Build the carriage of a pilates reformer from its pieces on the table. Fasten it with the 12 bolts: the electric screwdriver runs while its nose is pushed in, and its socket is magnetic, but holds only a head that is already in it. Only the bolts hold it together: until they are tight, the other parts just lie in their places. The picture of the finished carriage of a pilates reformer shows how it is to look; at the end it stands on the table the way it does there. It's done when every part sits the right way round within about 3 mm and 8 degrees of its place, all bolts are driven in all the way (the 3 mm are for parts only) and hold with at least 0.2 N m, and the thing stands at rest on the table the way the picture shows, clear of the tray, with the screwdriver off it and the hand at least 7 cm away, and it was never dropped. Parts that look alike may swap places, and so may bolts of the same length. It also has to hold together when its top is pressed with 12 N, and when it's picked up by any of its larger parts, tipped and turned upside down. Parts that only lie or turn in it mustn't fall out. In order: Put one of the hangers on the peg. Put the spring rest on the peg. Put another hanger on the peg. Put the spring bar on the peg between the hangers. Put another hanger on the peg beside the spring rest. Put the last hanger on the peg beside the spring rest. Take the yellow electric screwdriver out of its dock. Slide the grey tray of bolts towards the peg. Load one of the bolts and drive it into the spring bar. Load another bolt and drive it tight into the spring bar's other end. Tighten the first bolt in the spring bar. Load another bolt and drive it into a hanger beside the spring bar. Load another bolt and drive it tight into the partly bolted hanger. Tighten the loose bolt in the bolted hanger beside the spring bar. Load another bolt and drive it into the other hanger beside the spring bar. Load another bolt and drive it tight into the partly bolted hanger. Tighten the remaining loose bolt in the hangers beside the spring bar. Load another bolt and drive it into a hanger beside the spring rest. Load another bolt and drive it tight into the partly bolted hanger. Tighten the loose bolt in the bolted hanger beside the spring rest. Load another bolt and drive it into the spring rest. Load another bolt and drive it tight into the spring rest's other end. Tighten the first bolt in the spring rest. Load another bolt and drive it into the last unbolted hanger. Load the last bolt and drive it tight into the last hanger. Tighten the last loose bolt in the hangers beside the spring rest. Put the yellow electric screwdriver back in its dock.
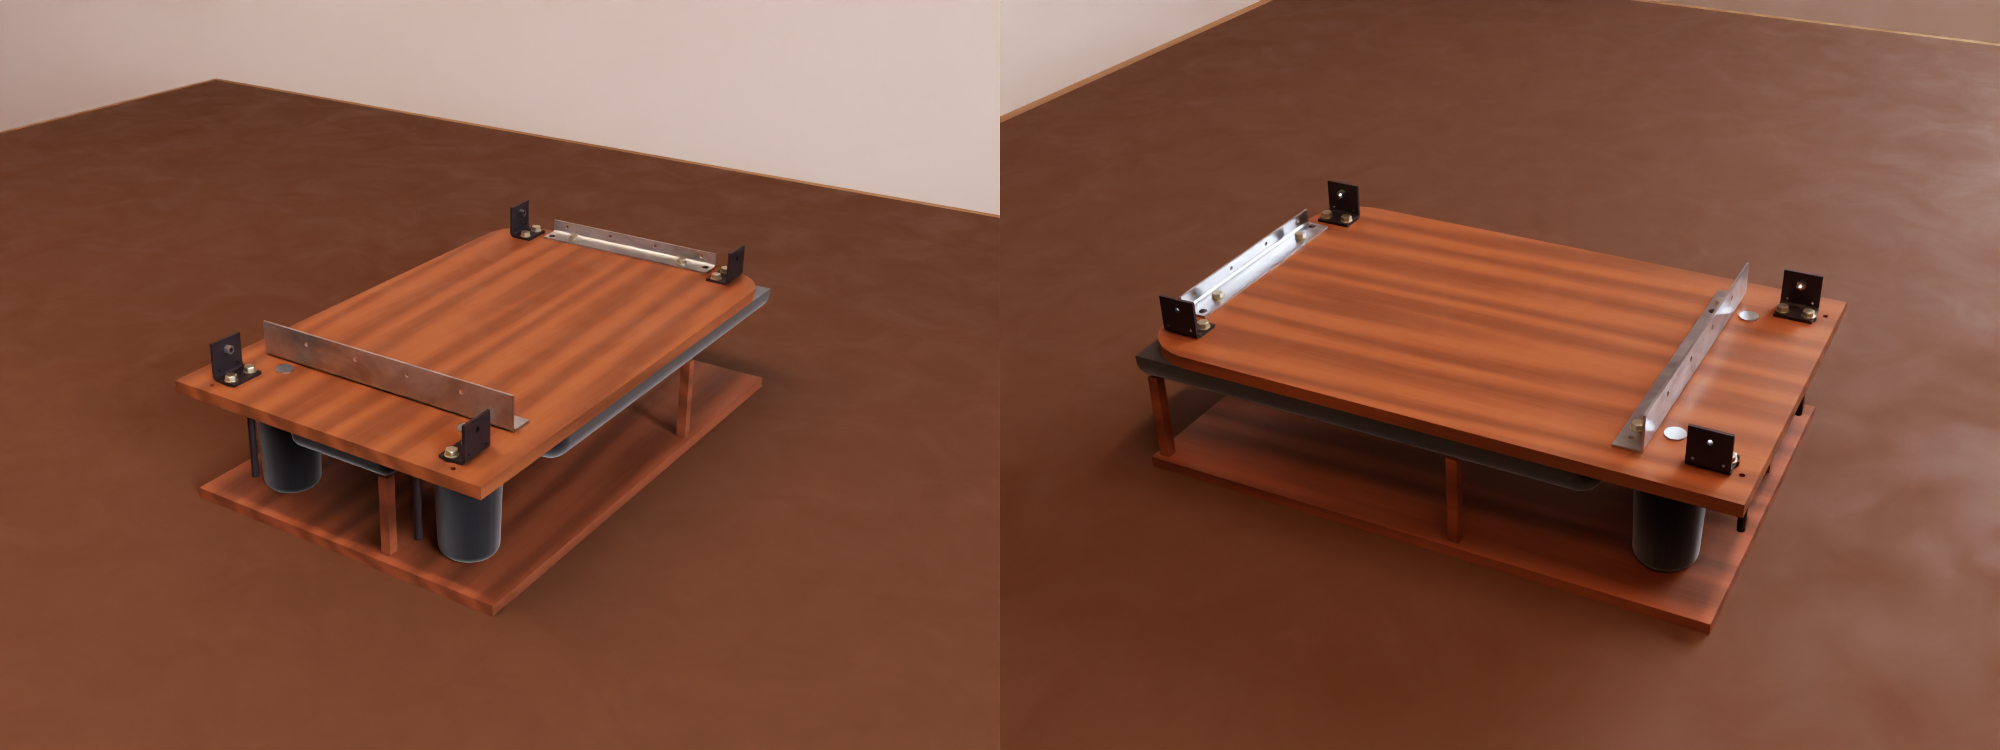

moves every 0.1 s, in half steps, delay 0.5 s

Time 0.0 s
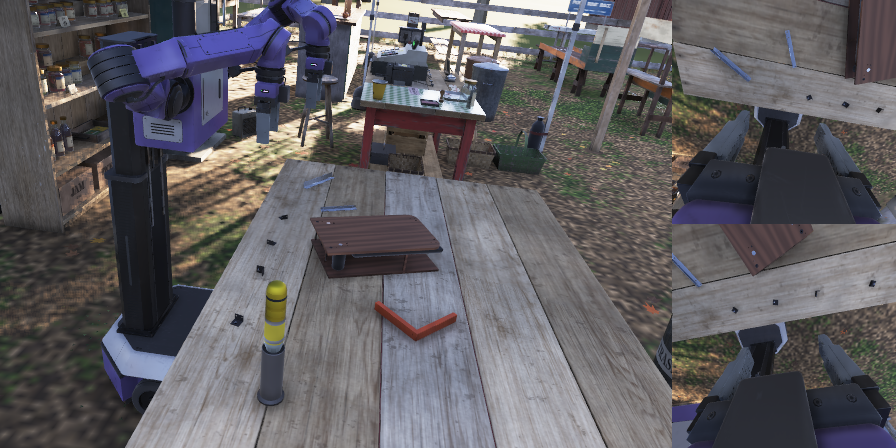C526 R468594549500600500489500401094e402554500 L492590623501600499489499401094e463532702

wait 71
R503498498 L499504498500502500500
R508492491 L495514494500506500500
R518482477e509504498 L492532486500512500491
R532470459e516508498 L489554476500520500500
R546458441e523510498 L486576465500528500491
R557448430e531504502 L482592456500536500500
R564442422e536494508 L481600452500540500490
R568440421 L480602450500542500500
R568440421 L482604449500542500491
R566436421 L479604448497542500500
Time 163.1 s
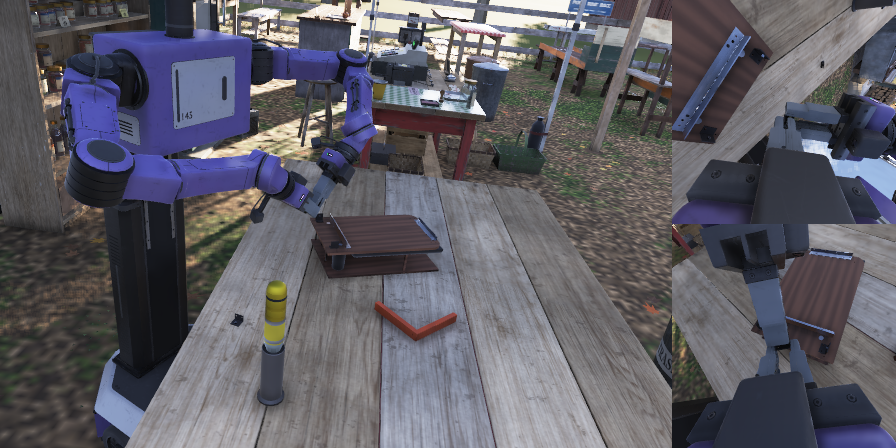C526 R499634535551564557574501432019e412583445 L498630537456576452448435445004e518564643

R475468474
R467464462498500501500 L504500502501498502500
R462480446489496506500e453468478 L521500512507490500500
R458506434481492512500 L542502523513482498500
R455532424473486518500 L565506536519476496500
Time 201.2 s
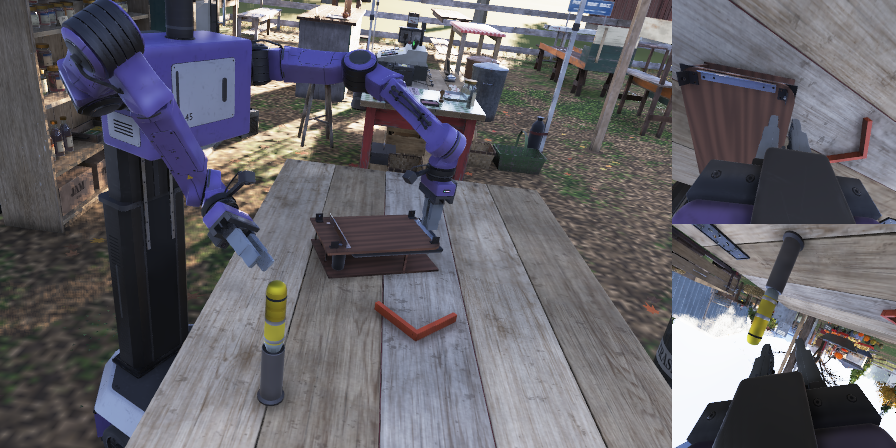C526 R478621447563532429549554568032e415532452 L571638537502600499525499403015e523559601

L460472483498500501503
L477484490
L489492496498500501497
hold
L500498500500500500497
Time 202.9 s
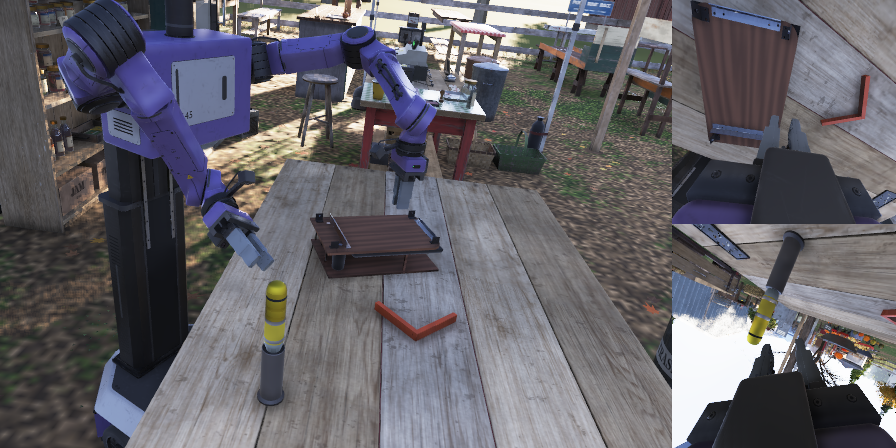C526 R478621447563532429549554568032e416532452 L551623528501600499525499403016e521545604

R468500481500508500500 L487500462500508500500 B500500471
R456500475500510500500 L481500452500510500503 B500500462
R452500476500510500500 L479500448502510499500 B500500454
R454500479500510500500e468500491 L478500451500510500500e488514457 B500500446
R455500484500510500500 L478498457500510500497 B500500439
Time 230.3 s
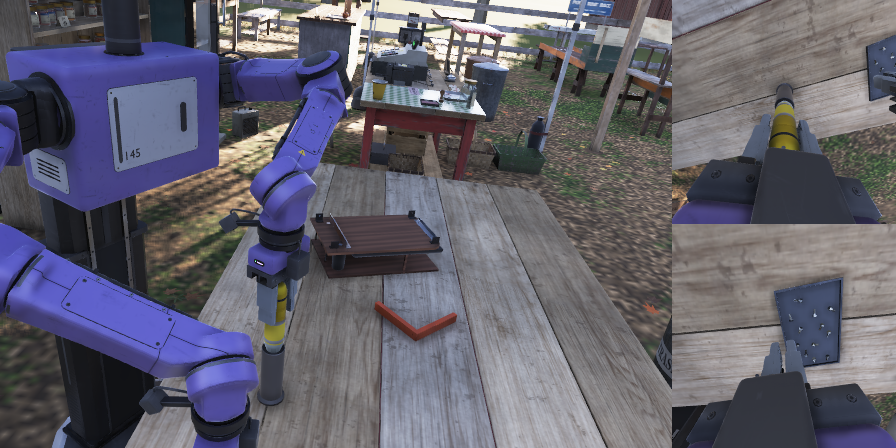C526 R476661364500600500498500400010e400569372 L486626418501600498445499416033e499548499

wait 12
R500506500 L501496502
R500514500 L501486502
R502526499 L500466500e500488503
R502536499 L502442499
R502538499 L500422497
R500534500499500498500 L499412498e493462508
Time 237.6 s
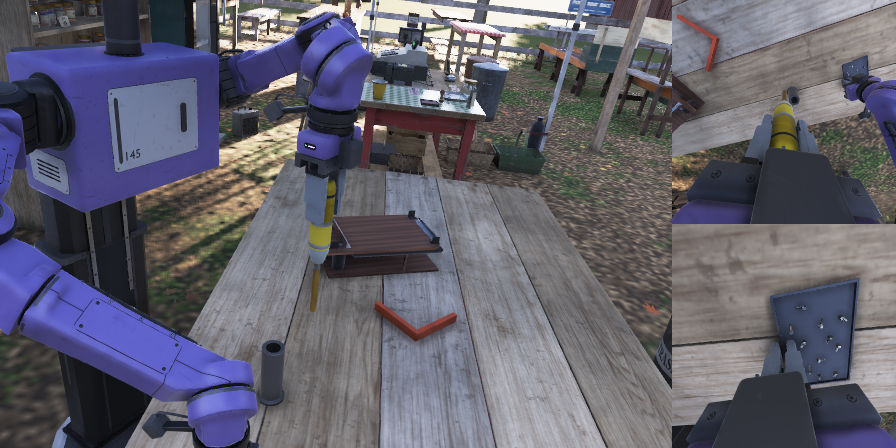C526 R476671363501600500497500400002e403574373 L501583422501600498445499416034e497531506

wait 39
R497498502
R495498506
R490496517
R484496529
R478498544
R472498553
R473498560
R471498562
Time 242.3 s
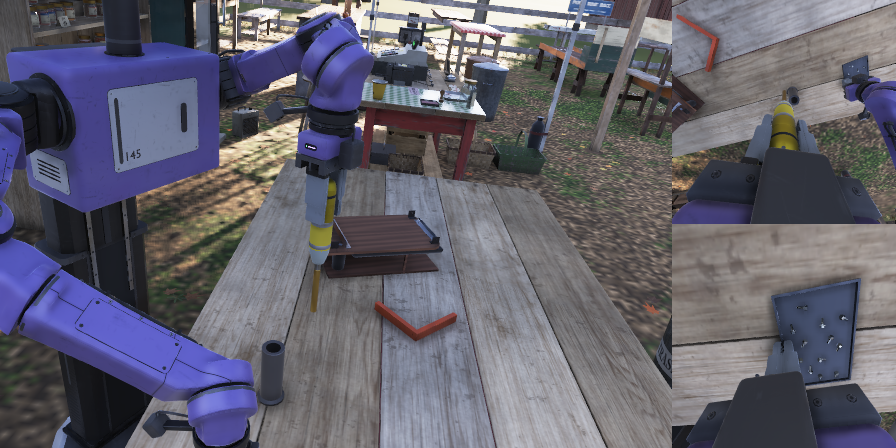C526 R476671363501600500498500400003e403574373 L502583421501600498445499416034e497531506

R471498564e482496493
R469498566
R471498564
R469498566
R468498567
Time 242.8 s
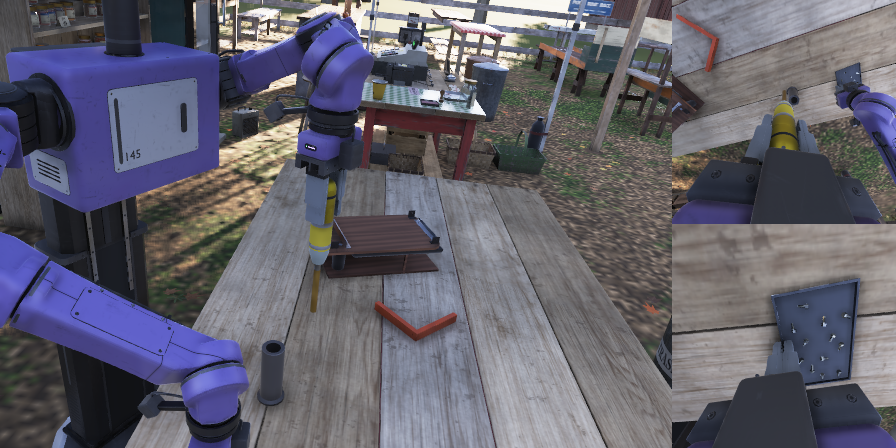C526 R472671372501600499498499400003e400571372 L502583421501600498445499416034e497531506

R466498565e489498498
R465498564
R467498562
R470498563
R469498566
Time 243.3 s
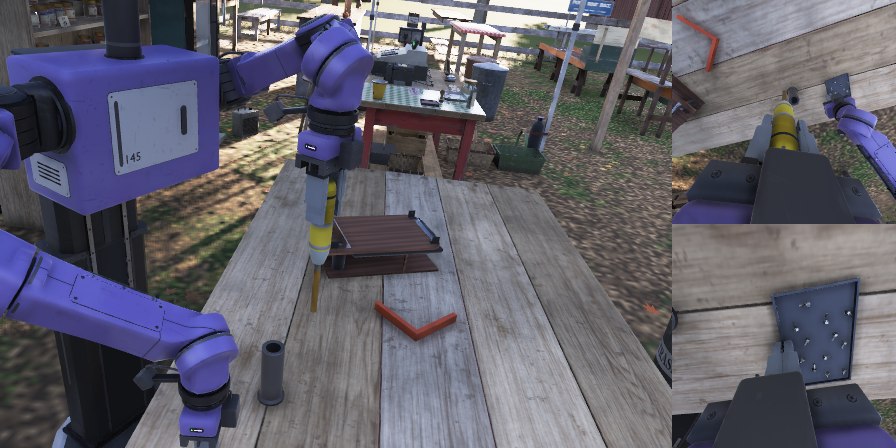C526 R466671384502600499497500400002e396570370 L502583421501600498445499416034e497532506

R470498567
R471498564e503504500
R472498563
R474500565
R476500568
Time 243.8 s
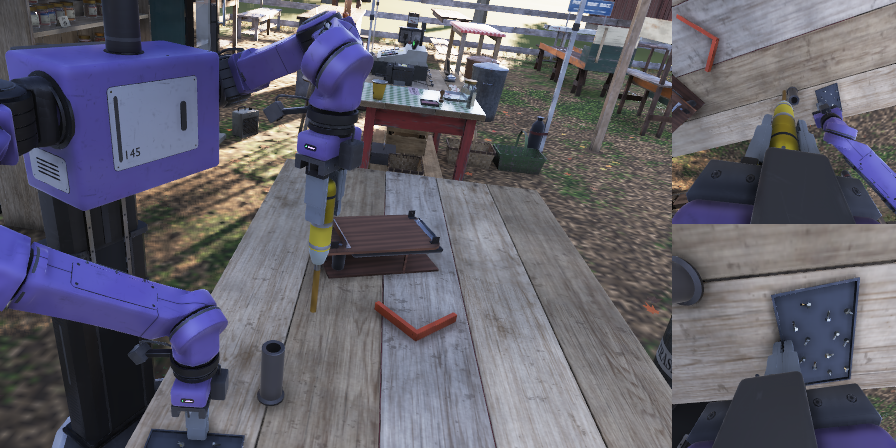C526 R460671396501600499498499400003e394569370 L502583421501600498445499416034e497531506

R483498570
R488498571e527510510
R496498571
R500498570
R503500570
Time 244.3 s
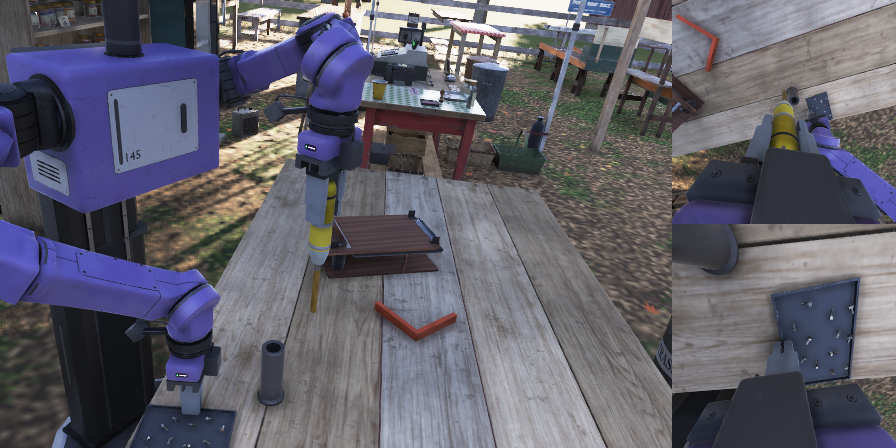C526 R455670409501600499498499400003e395569370 L502583421501600498445499416034e497531506

R504500572
R505500574e543514520
R505500574
R507500572
R507500572
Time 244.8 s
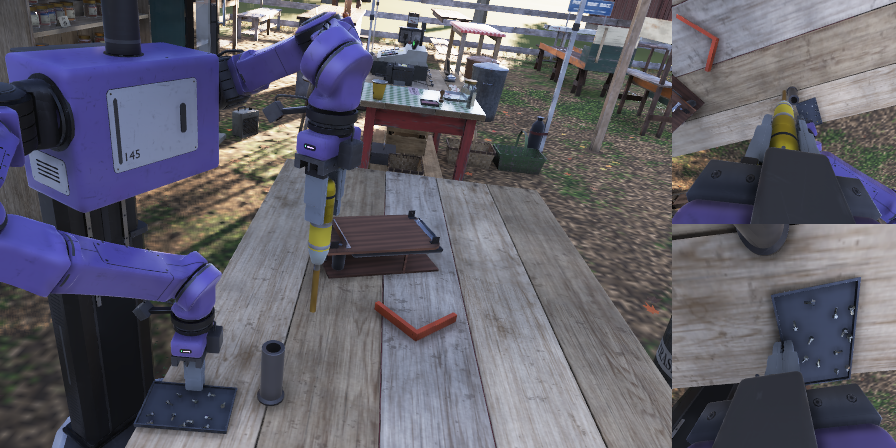C526 R454670422500600499497499400003e402570372 L501583421501600498445499416034e497531506

R508500571e544516529
R511500572
R513498568
R518498567
R522498566e542514536
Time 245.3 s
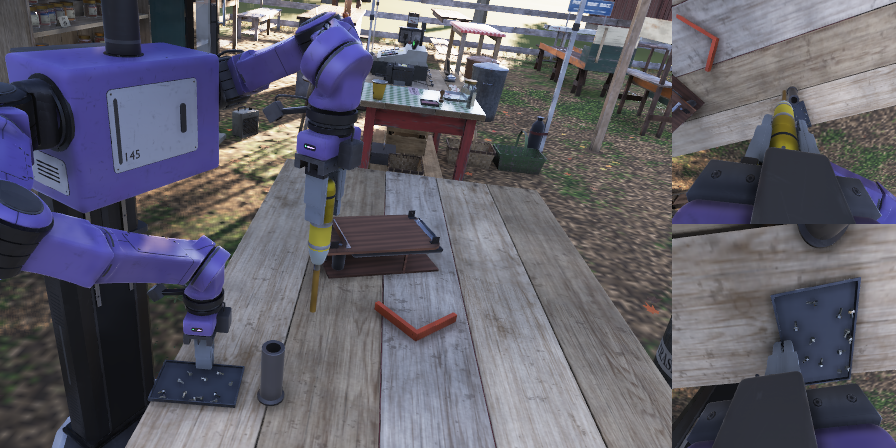C526 R455671435500600500497500400003e412572377 L501583421501600498445499416034e497531506

R530498563
R537498560
R540496557
R543496558e536514541
R544496555
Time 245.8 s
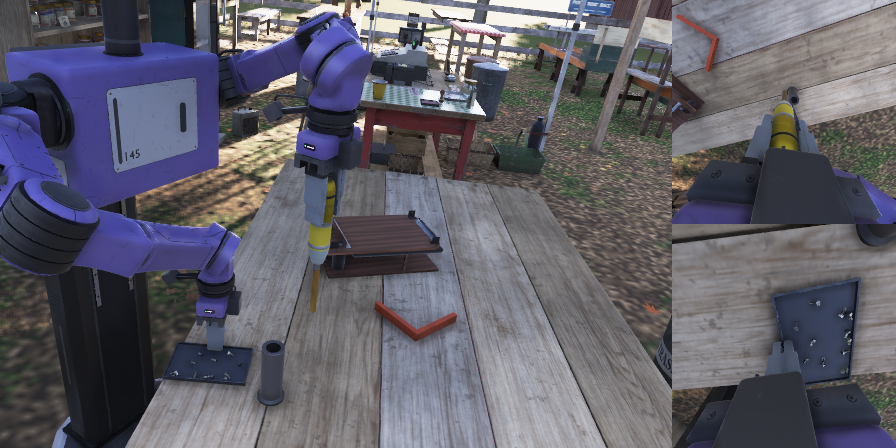C526 R458671448500600500497500400003e422574384 L501583421501600498445499416034e497531506

R544496555
R542496553
R541494552e528510544
R538496547
R534496545
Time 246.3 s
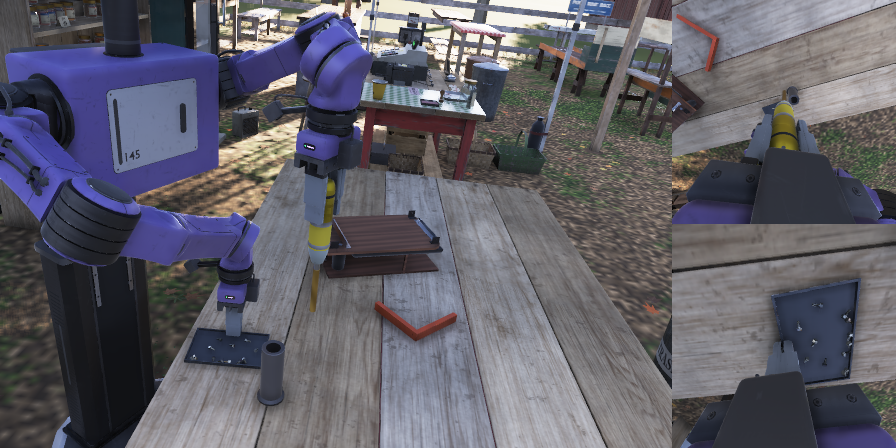C526 R465671460499600499496499400002e431576393 L501583422501600498445499416034e497531506

R525498534
R520498527
R513498518
hold
R505498506
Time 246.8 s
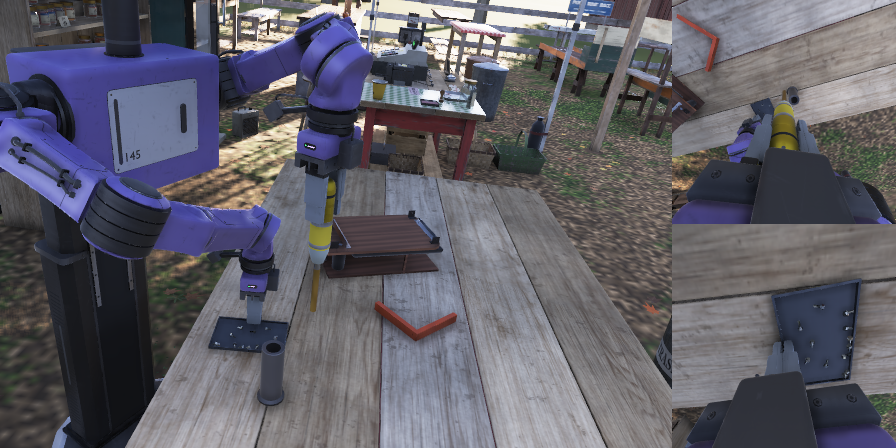C526 R474670470499600500497500400003e438579402 L501582422501600498445499416034e497531506

hold
hold
hold
hold
hold
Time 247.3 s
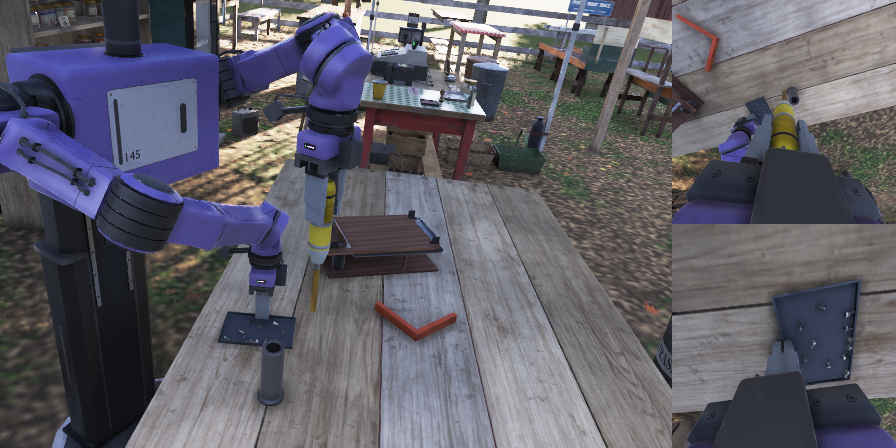C526 R477670474500600500497500400003e440580408 L501583422501600498445499416034e497531506

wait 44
R501498502500500500514
R501498502500500500508
hold
R499500498
hold
R499492498 L502498506
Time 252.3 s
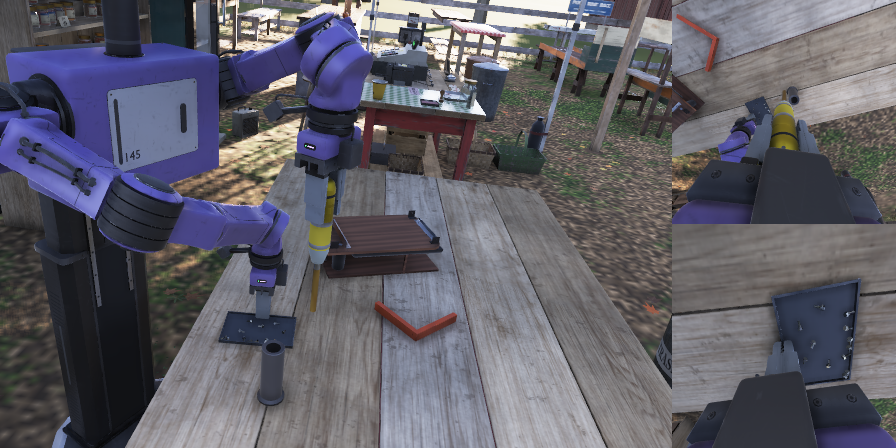C526 R477670474500600500497500400003e441580408 L501583422501600498445499416034e497531506

R499482498e497494492 L506498515
R498464494 L516498535
R496448485 L527500552
R492436463e483458458 L537502572e537494572
R487428442 L543502588
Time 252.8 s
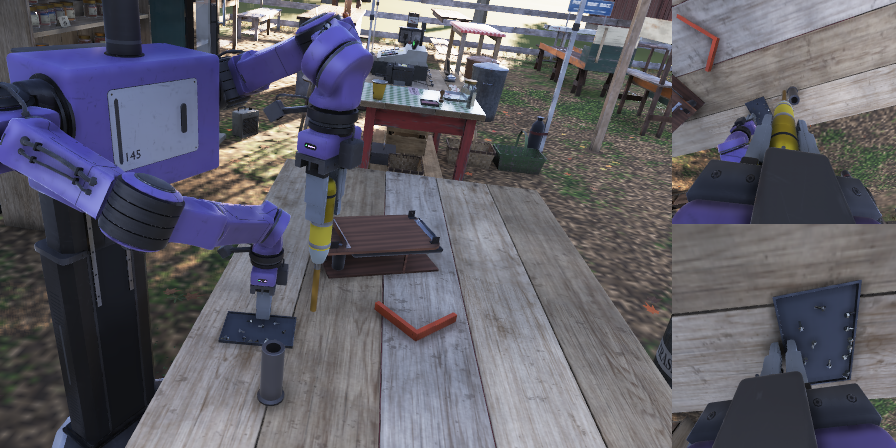C526 R477670475500600500497500400011e441580408 L501583422501600498445499416034e497531506

R480426427500500500500 L546502595
R477426422e452448429 L546502595e531504592
R474426422 L548500594
R475426424 L548498594
R478430427e441456444 L546498588
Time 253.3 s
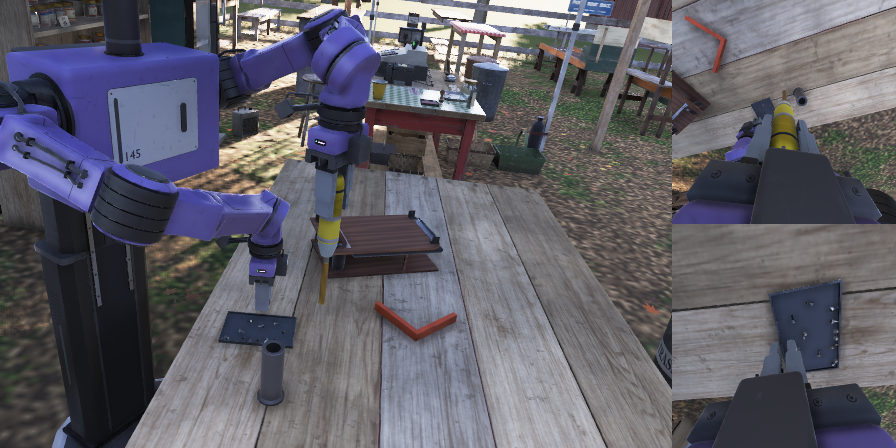C526 R477662472500600500497500400011e439575404 L506583430501600498445499416034e502530515

R481436434 L542500579e511512572
R484450449 L532500559
R491468464 L521500542
R493484480 L510500523
hold
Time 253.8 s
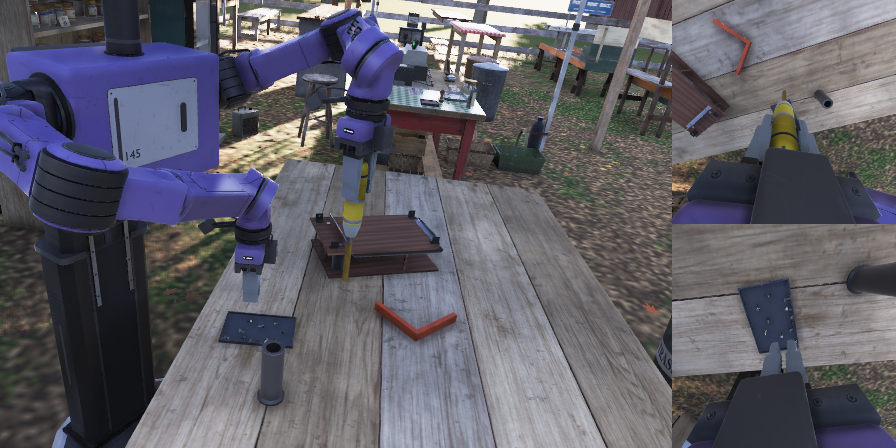C526 R472645455501600501497501400011e428563388 L516584450501600497445498416034e508530535

hold
R500500500
hold
hold
hold
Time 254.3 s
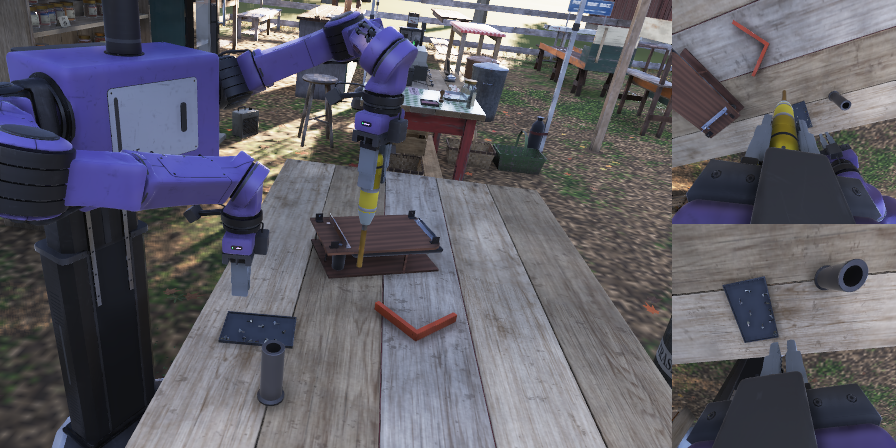C526 R469635445501600501497501400011e419557381 L523584463501600498445499416034e510532547

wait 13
R497500500 L498498497 B500500495
R494500495500502500500 L496498491500502500500 B500500487
R488500487500504500500 L490498477500506500500 B500500477
R482500479500508500500 L485496464500508500500 B500500468
R478500474500510500500 L482496456500510500500 B500500459
R476498475500510500500 L481496454500510500500e497502460 B500500451
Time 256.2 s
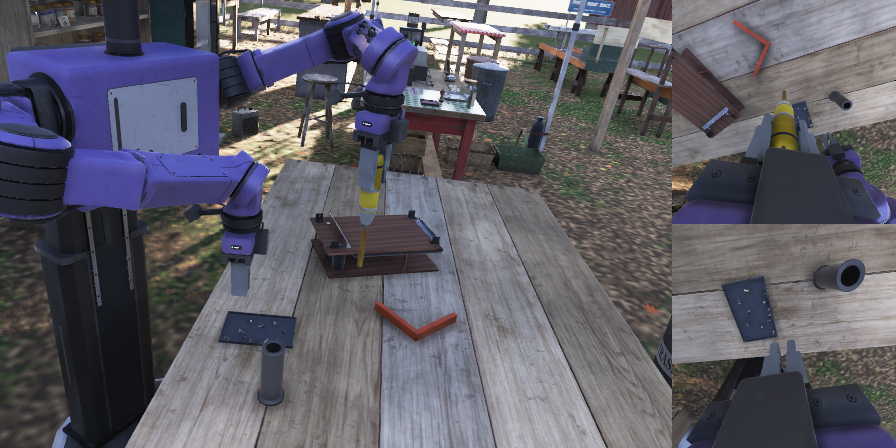C526 R469635445500600500497500400011e419557381 L523585463501600498445499416034e510532547

R476498478500508500500 L479498458500510500500 B500500444
R477498482500508500500e469504488 L478498464499508498500 B500500437
R478500484500508500500 L479498468499508498500 B500500430
R478500487500508500500 L478496471499508498500 B500500425
R479498488499508498500 L478494474500508500500 B500500421
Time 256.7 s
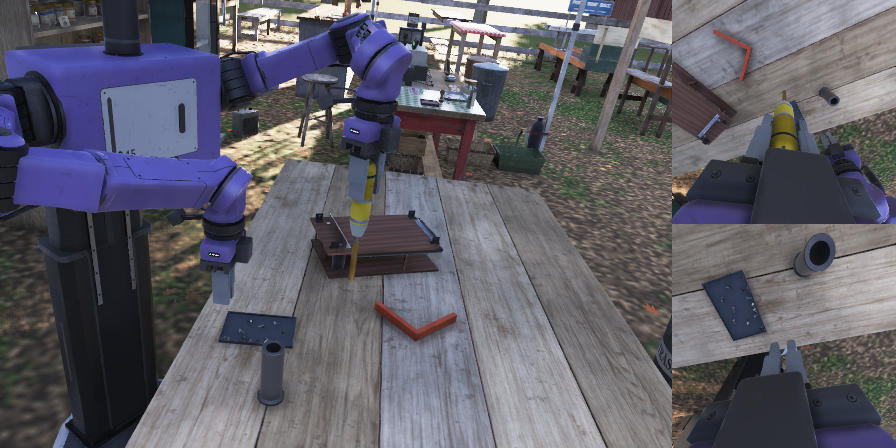C526 R461635436500600500484500401011e405556378 L517585448500600498435499424034e513532532

R480500493500506500500 L478496481500506500500 B500500417
R484500495500506500500 L482498486500504500500 B500500415
R488498497 L486498491500504500500 B500500414
R492498499 L489498496 B500500414
B500500414
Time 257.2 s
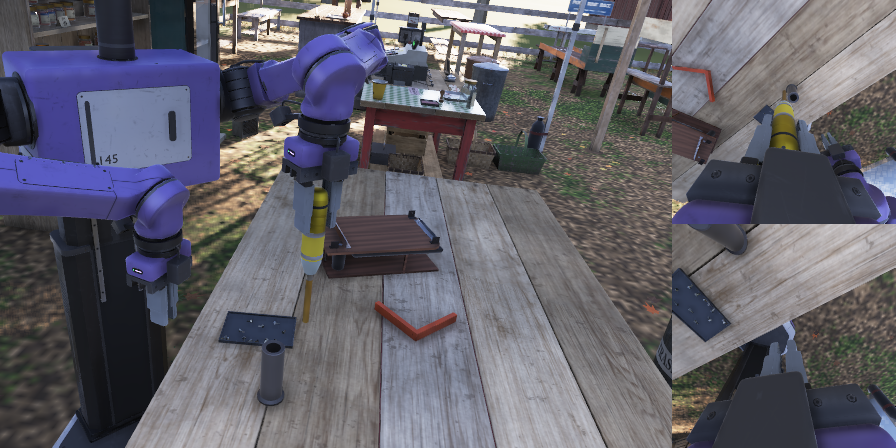C526 R439635419500600500456500410011e369556378 L496585414500600498415499447034e513533497

B500500416
R502500503 L504496502 B500500419
R507500502 L509496506500498500500 B500500423
R511500502500498500500 L516496505500496500500 B500500429
R516500498500496500500 L522498509500494500500 B500500435
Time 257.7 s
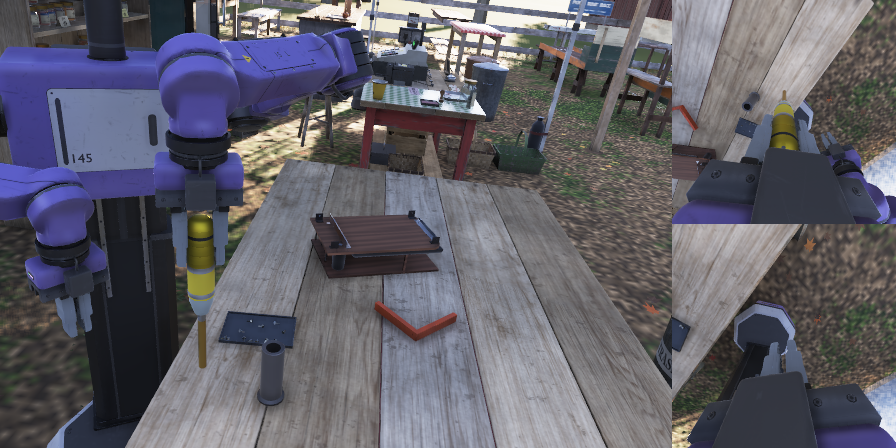C526 R408635410501600500429501430011e330556393 L460585386499600498402499479034e503533459

R519498498500494500500 L526498508500494500500 B500500441
R523498498498492501500 L532498509498494501500 B500500448
R525498496498492501500e521506484 L535496506498492501500e533500508 B500500457
R528500494500492500500 L540496507500492500500 B500500466
R531500494500492500500 L543498508500492500500 B500500475
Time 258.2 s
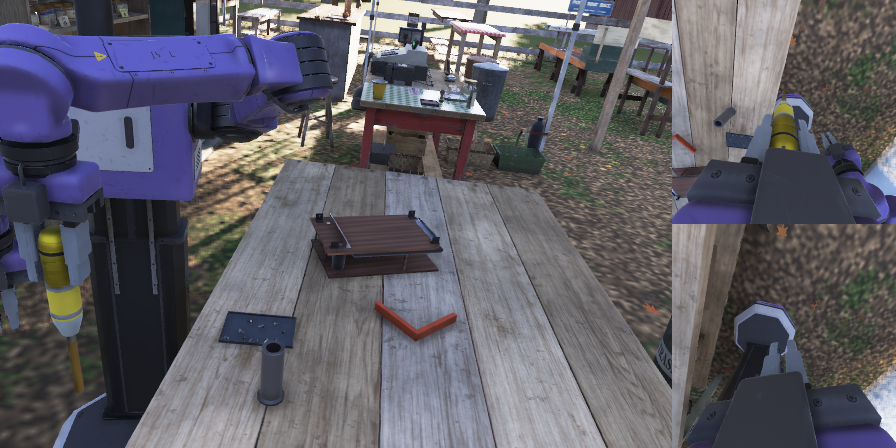C526 R383635410501600500412501453011e302556415 L426584373499600499400499506034e487533431

R531502494500490500500 L546500505500490500500 B500500484
R532498493500490500500 L548498507500490500500
R531498494500490500500 L546496508500490500500 B494500499
R526498495500492500500 L539496508502492499500 B483500501
R518498501 L526494508500494500500 B470500500
